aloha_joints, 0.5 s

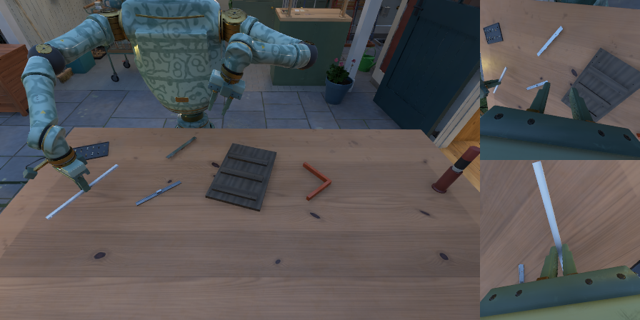R joints 95 25 -117 53 -94 77 33, 619 -252 79, 0 3 -100, -50 -87 -3, 10. L joints 80 59 -64 123 129 -102 94, 411 186 254, 0 -37 -93, 0 93 -37, 38. Torso joints 307. Base. Camera 1120 262 690, -72 1 -69, 0 100 1
[1.396, 1.027, -1.111, 2.143, 2.260, -1.781, 1.643, 0.35, 1.665, 0.431, -2.043, 0.924, -1.641, 1.337, 0.576, 0.09, 0.307, 0.000, 0.000, 0.000]

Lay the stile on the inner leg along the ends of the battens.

[1.177, 0.870, -0.995, 2.163, 2.053, -1.416, 1.555, 0.23, 1.715, 0.517, -2.010, 1.160, -1.584, 1.267, 0.080, 0.00, 0.307, 0.000, 0.000, 0.000]
